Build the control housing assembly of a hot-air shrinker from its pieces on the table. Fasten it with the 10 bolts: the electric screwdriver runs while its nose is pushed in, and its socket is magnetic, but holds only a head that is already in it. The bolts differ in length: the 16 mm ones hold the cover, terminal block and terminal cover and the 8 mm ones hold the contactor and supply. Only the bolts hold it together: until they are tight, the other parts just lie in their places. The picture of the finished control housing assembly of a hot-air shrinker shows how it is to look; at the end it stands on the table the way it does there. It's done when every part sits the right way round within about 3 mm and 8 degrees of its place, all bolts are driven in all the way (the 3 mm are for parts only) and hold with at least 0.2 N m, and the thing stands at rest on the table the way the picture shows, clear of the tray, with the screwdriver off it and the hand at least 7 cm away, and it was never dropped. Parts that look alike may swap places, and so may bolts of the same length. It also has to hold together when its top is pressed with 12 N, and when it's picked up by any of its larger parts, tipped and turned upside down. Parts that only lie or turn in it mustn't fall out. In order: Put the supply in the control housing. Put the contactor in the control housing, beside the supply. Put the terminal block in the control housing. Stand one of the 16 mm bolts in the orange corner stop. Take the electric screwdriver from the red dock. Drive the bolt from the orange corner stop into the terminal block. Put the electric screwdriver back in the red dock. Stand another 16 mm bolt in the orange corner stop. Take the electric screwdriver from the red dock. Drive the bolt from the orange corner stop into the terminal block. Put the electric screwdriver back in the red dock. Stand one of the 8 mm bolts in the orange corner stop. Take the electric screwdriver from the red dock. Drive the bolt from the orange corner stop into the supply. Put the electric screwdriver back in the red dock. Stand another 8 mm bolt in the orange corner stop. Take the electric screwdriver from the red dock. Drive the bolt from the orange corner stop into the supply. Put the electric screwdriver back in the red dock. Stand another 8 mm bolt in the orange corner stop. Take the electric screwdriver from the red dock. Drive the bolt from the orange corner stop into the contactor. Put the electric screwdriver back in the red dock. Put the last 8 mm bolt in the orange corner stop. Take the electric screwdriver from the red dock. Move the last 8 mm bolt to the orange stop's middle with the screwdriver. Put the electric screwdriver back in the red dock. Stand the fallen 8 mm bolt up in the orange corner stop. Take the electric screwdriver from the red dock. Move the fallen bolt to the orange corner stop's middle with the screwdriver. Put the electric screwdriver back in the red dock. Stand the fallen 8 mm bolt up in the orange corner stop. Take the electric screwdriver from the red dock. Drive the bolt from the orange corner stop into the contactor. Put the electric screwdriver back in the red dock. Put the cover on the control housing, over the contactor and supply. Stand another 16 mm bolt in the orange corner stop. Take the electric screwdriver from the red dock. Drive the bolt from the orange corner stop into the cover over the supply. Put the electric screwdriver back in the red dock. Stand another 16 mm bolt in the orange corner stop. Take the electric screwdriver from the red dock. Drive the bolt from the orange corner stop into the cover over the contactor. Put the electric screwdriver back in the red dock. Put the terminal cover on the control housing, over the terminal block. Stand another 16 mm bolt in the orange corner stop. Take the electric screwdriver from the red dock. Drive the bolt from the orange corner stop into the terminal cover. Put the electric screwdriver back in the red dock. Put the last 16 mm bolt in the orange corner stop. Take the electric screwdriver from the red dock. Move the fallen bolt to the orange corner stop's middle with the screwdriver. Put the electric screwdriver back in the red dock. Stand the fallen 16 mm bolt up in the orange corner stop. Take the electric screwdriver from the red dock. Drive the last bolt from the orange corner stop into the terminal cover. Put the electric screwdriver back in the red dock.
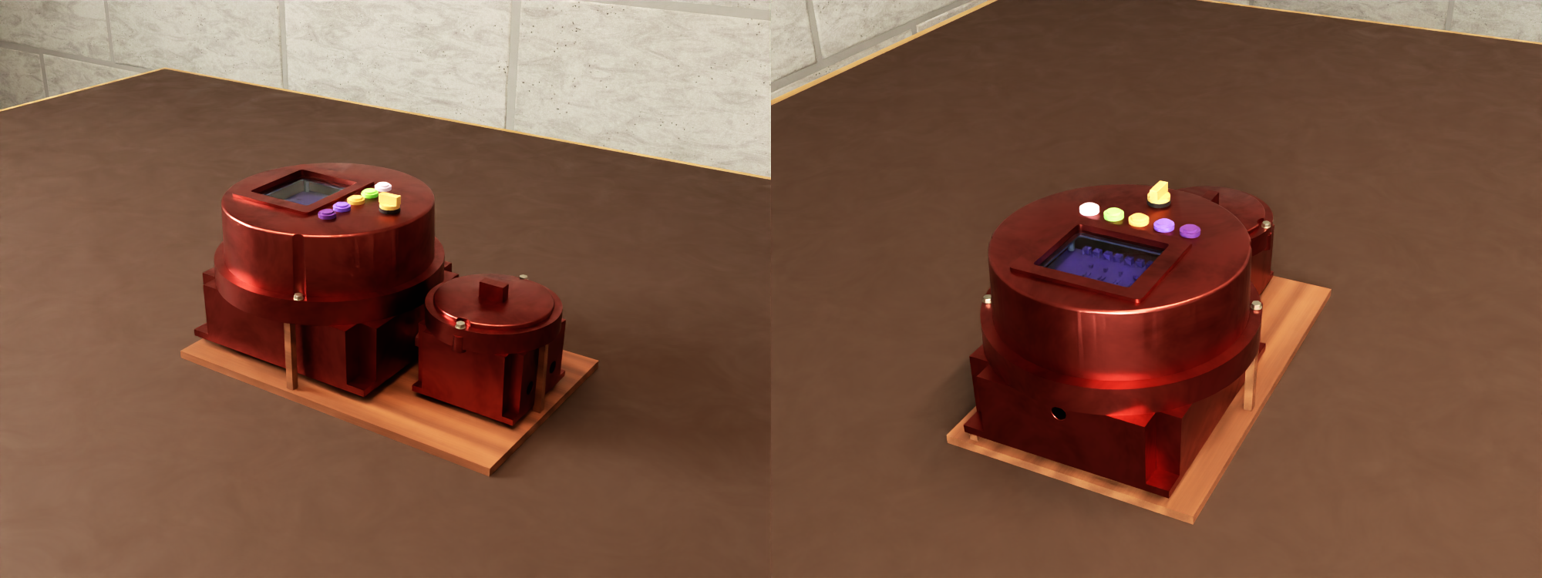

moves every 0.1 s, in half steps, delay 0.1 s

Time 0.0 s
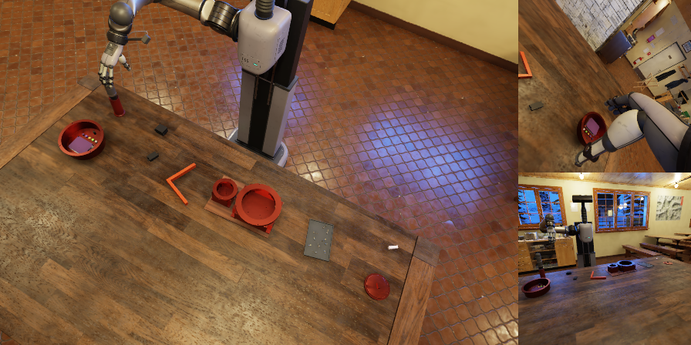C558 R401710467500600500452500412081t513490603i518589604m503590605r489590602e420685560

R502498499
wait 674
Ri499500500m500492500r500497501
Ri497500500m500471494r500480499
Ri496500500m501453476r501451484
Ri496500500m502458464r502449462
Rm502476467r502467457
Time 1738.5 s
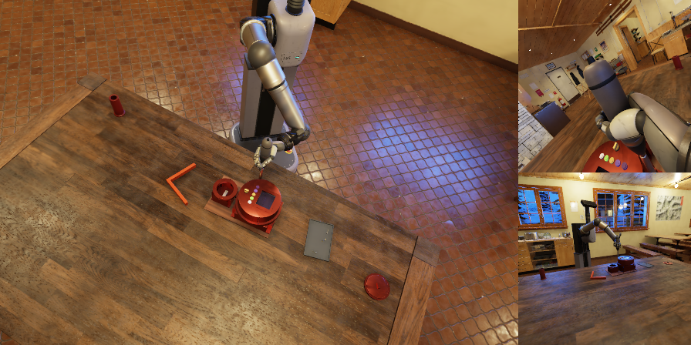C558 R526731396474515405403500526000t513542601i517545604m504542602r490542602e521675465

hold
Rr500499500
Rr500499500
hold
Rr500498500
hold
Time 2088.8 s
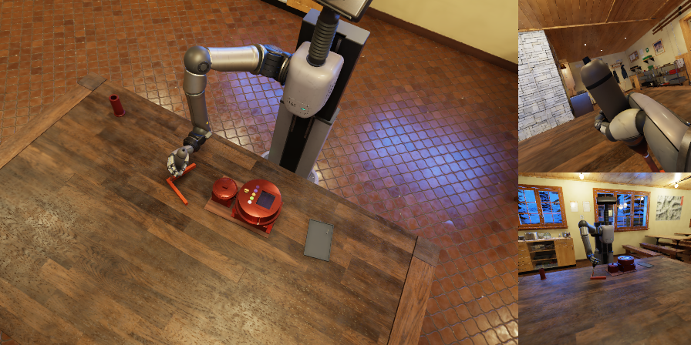C558 R455753399514523404407471480000t514538602i518546604m504546603r490544601e470681461

Rr500499500
hold
hold
hold
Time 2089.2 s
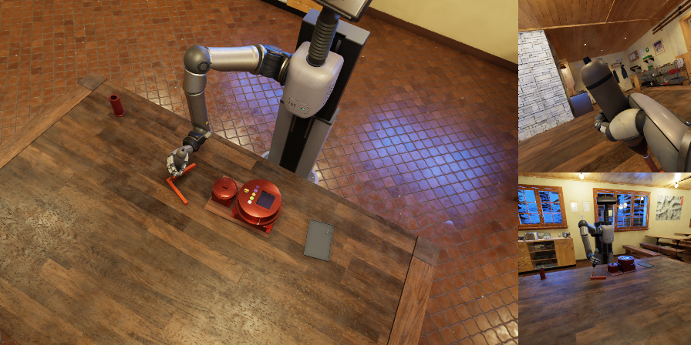C558 R455753399514523404407471480000t514538602i518546604m504546603r490543601e470681461

hold
hold
R501498502
R497496502498504497500
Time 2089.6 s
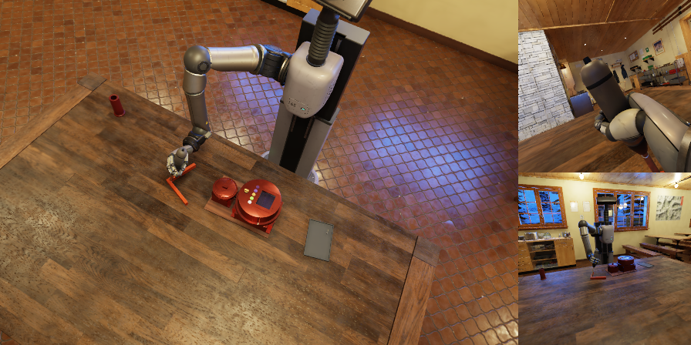C558 R455753399514523404407471480000t514538602i518546604m504546603r490543601e470681461

R489494502496512493500
R479492501494520487500
R471490502493528481500
R466490502494534478500e488504526
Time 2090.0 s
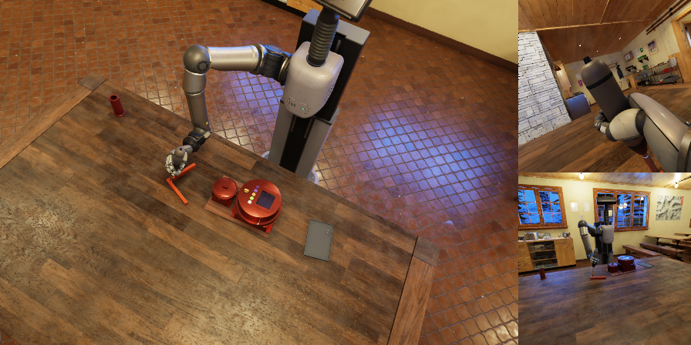C558 R453752399509520402405474486000t514538602i518546604m504546603r490543601e470681462

R464490503492536476500e481510538
R466492502494536478500e480514540
R468496501495534477500e469534564
R474500500497530480500e462558587
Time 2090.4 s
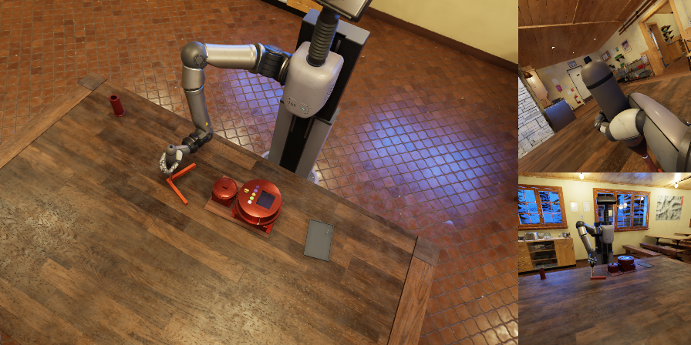C558 R446751399490515402401487508000t514538602i518546604m504546603r490543601e467682468

R475498501499524484500e465572599
R479494504499516491500e477560578
R488494503500508496500t503505499
hold
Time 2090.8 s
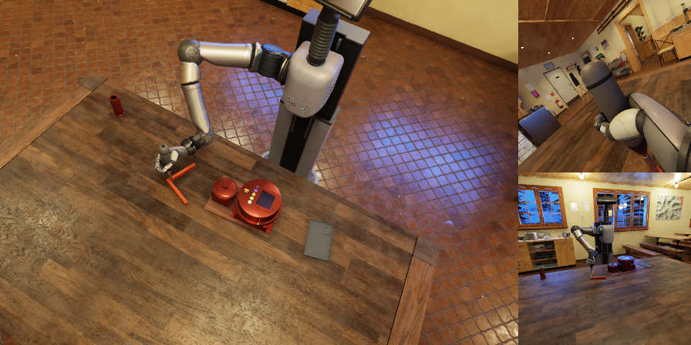C558 R440751400476515404403498524000t514538602i518546604m504546603r490543601e462693483

Ri499494498
Rt503506498
hold
hold
R503496501
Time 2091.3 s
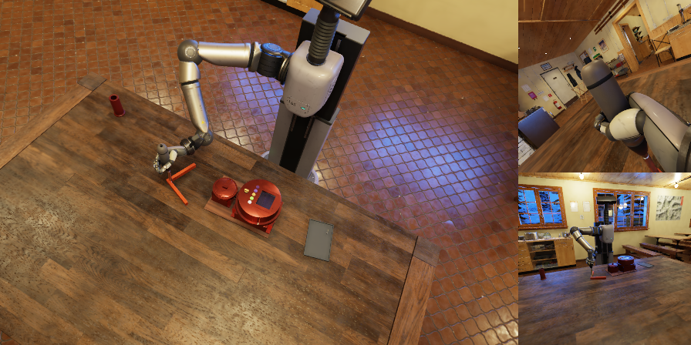C558 R440751400475515404403499525000t514538602i517547604m504546603r490543601e461694485

hold
hold
R503498501
R503500501
Rt502505498
R503502501
R503496501
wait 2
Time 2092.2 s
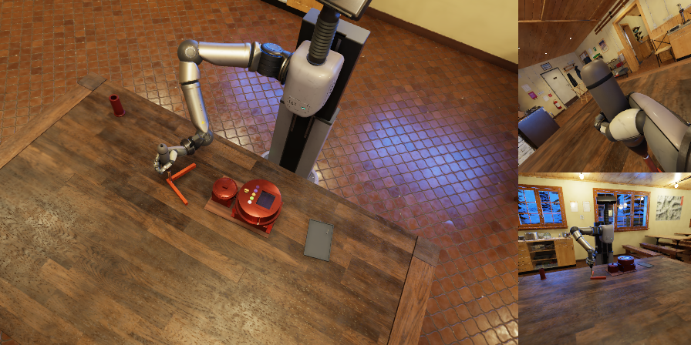C558 R440751400475515404403499525000t514538602i517547604m504546603r490543601e461694485

hold
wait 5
R503494501
R504490500
R504482500
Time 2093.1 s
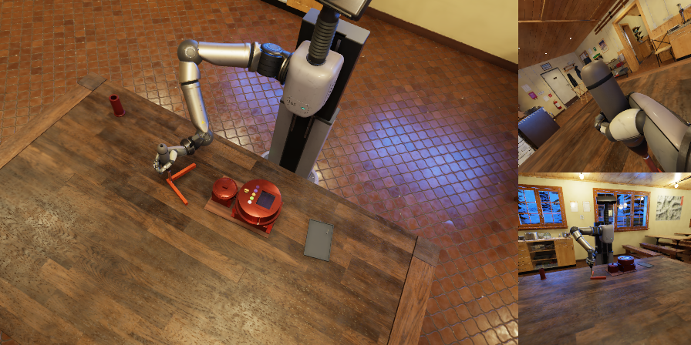C558 R440751400475515404403499525000t514538602i517546604m504546603r490543601e461694485

R506472499e498500523
R507466500e498506534
R507462500e498512542
R507468500
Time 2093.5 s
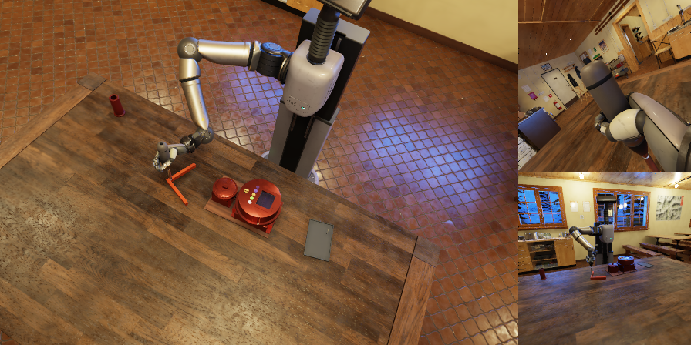C558 R440746399475515404403498525000t513538602i517546604m504546603r490543601e461694488

hold
Re500506512
R503496501
hold
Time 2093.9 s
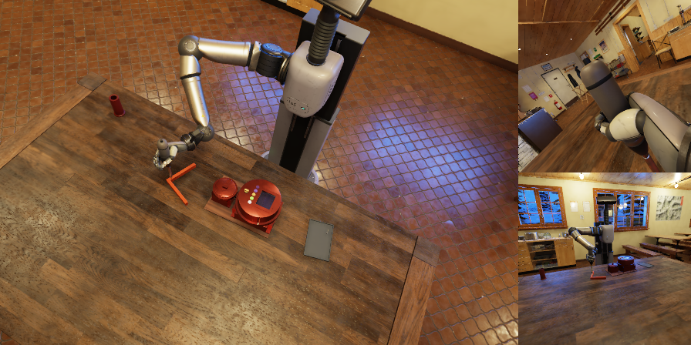C558 R441743399475515404403499525000t513538602i517546604m504546603r490543601e461695492

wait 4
Rt502504499
hold
hold
Rt502505499
hold
hold
hold
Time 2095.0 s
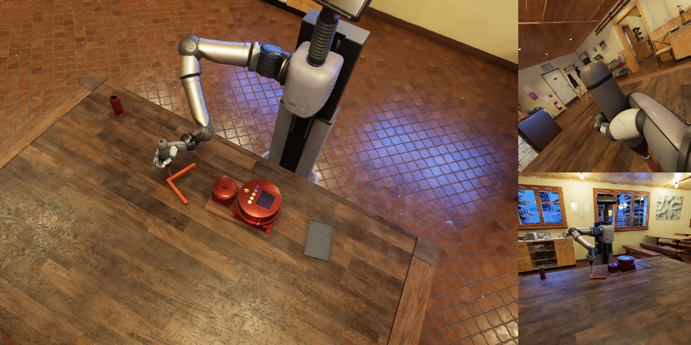C558 R441743399475515404403499525000t513538602i517546604m504546603r490543601e461696492

Rt502506498
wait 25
Ri500494498
hold
hold
hold
hold
hold
hold
hold
hold
hold
hold
hold
hold
hold
hold
hold
hold
hold
hold
hold
hold
Rt503505499
hold
Rt503506498
hold
hold
Rr500499499
hold
hold
hold
hold
Rr500501500
hold
hold
Rr500501501
Rt502505498
hold
hold
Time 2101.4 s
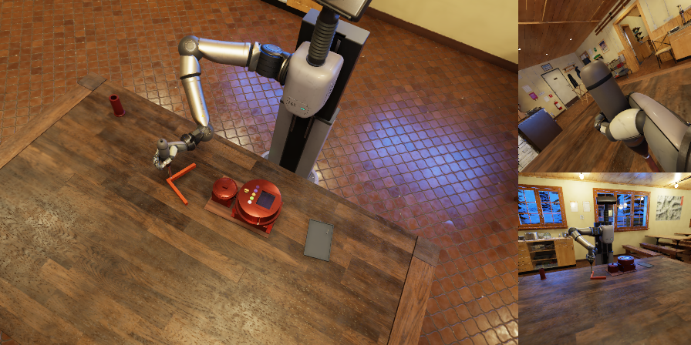C558 R441743399475515404403499525000t514538602i518546604m504546603r490544601e461696492

hold
Rr500499500
hold
hold
hold
hold
hold
hold
hold
hold
hold
hold
hold
hold
hold
hold
hold
hold
hold
hold
Rt501505499
hold
hold
Rt502506498
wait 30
Rr500499499
hold
hold
hold
hold
Rt503505499
hold
Rr500501500
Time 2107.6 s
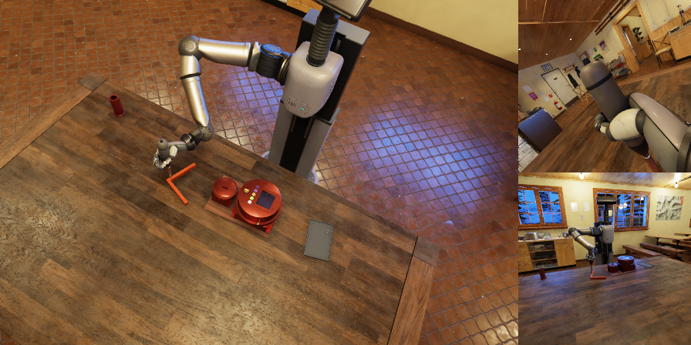C558 R441743399475515404403499525000t513537603i518546604m504546603r490542601e461696492

R503496498502498499500t502506498
R509492492502494499500r500501501
R516486483501490497500
R526476470501482497500t502506498
R536470459501476494500r500499500
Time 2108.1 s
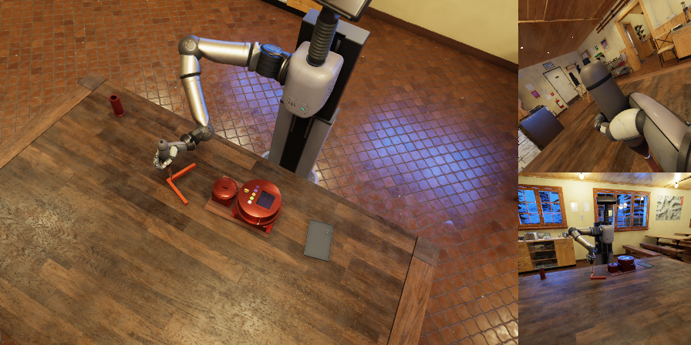C558 R442743398478515404403499522000t514538603i518546604m504546603r489544601e461695493

R548466449503468493500
R557464444502462492500
R560466441502460492500
R562470445502458492500
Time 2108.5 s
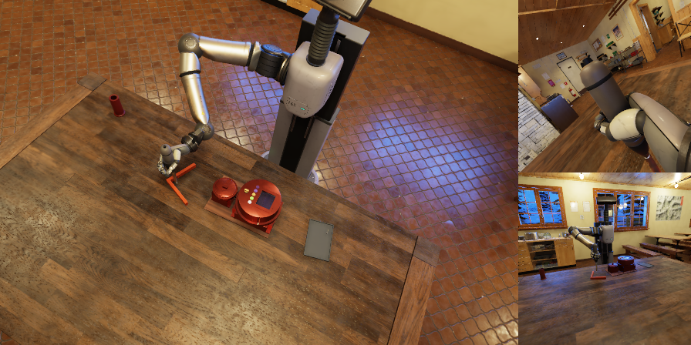C558 R449738389496516401400503504000t514538603i518546604m504546603r489543602e461692491

R564474448505458492500
R567476452505458492500e503474479
R569476455505460492500e507464470
R569476460505460492500e511456465
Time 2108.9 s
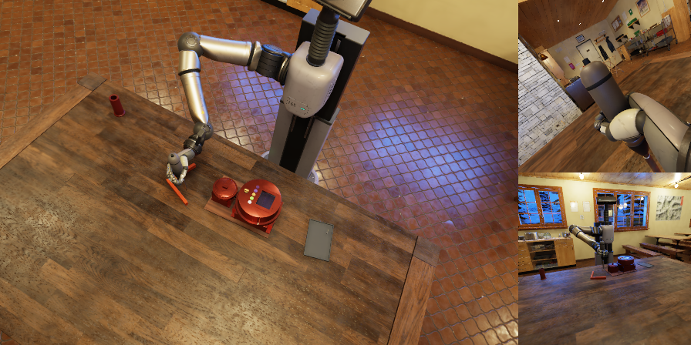C558 R461733379522517404403509479000t514538603i518546604m504546603r489543602e462689488

R570476466506460494500
R569474471506458494500
R568476477507458493500
R566480481508460495500
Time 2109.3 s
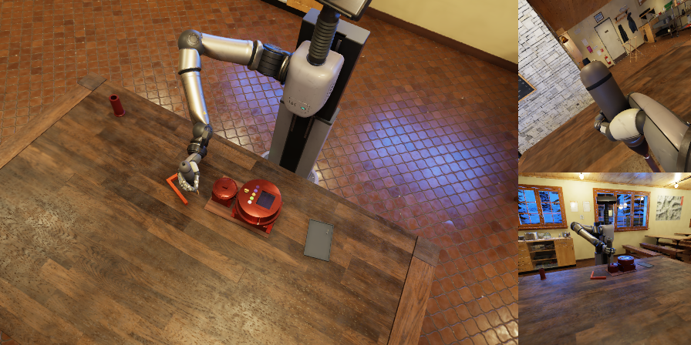C558 R474729372546517413412514455000t514538603i518546604m504546603r489543602e463683483

R568484484507460496500
R570486487507460496500
R567488494507460496500
R559492501508464497500
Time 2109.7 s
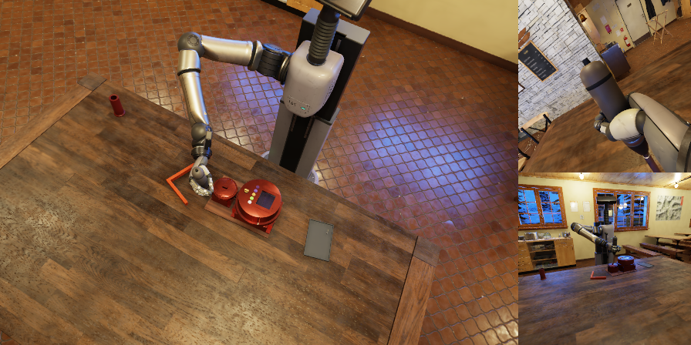C558 R487727369567518428426519435000t514538603i518546604m504546603r489543602e463685482

R540510508506476499500
R526526512503486501500
R515536512500494500500i500495498
R508532509
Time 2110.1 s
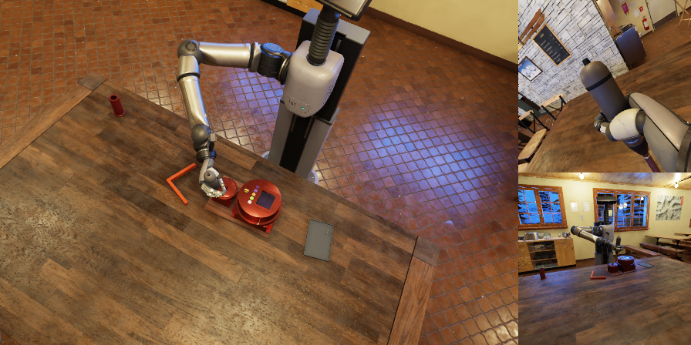C558 R495728370579519442438523425000t514538603i518546604m504546603r489543602e462693482

R504520507
hold
Rt501505498r501499499
hold
